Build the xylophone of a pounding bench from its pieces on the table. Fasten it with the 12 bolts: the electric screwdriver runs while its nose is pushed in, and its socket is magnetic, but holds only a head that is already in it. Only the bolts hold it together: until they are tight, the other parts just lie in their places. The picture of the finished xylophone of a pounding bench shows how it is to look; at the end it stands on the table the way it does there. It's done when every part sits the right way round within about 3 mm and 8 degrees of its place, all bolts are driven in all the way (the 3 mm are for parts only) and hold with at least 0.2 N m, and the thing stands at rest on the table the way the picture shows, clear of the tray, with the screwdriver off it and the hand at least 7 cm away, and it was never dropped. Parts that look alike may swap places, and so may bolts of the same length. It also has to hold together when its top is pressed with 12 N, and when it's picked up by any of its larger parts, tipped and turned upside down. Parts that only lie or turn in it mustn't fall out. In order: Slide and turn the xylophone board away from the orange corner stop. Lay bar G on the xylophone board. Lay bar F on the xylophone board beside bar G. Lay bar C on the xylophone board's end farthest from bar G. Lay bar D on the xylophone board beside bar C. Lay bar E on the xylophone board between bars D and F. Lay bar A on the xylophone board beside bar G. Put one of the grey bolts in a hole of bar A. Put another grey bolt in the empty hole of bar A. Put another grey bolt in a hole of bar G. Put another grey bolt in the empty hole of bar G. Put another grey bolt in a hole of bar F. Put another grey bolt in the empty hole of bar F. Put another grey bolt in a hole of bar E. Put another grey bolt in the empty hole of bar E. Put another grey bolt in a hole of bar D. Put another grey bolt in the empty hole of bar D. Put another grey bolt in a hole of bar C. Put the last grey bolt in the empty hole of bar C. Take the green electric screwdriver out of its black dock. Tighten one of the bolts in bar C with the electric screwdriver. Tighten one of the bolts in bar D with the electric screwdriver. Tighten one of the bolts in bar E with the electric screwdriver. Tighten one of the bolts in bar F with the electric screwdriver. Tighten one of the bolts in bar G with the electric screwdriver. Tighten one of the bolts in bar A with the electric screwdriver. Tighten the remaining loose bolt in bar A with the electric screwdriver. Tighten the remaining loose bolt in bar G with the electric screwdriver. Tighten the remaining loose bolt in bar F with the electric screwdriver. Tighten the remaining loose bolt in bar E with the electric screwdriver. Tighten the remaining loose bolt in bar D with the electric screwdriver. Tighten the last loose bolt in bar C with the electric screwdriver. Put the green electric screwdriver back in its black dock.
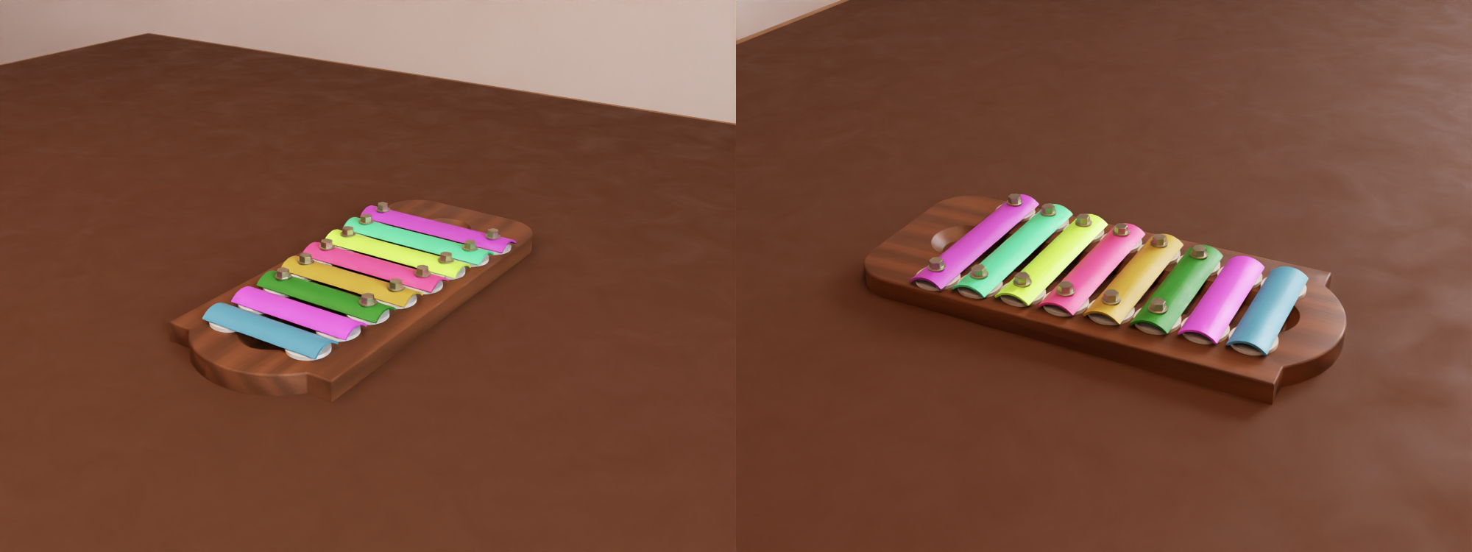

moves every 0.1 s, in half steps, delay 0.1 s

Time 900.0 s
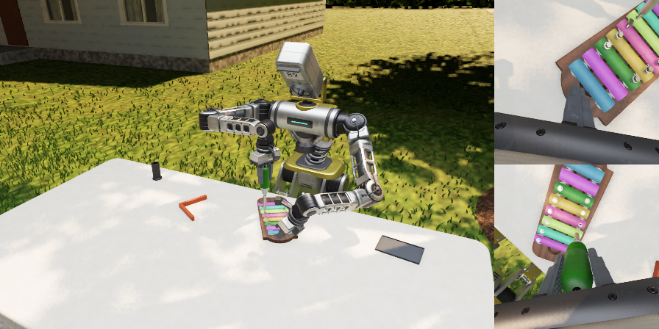C526 R515673565500600500423500436036e459624610 L526708523463585538573501569000e608673537

hold
hold
hold
hold
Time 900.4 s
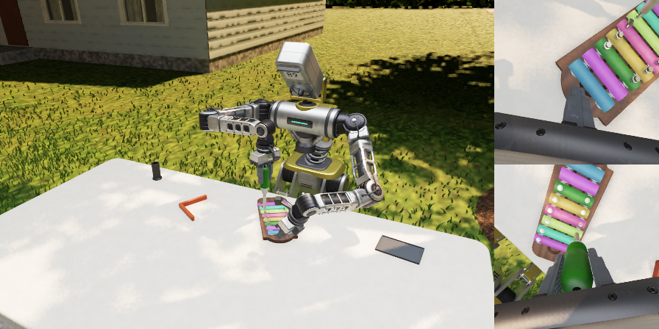C526 R515673565501600500423500436036e459624610 L526708523463585538573501569000e608673537

hold
hold
hold
hold
